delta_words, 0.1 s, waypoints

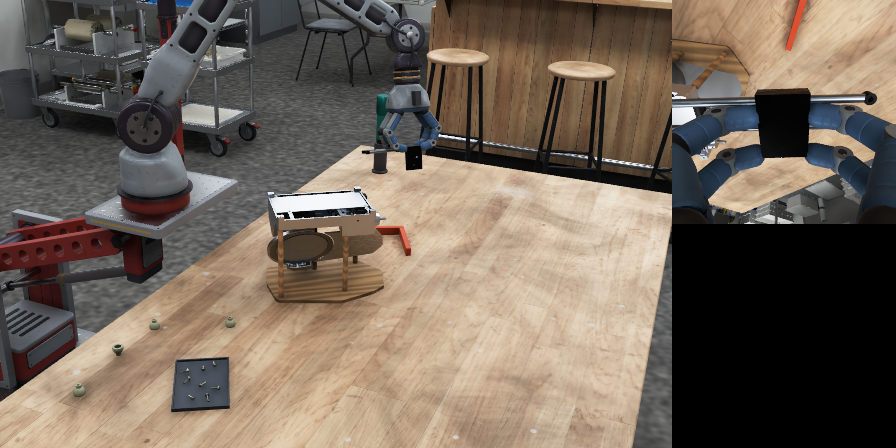R 177 569 1713, 8 97 -23, 93 1 36, 33, tips 18 -24 130, 18 24 130, -18 24 130, -18 -24 130. Base. Camera 825, 1 40 92, 100 -2 0

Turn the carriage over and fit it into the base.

R left 12 up 1 near 50 tipaway 0 close 14t500507497i500489496m500489496r500512495 B500499500
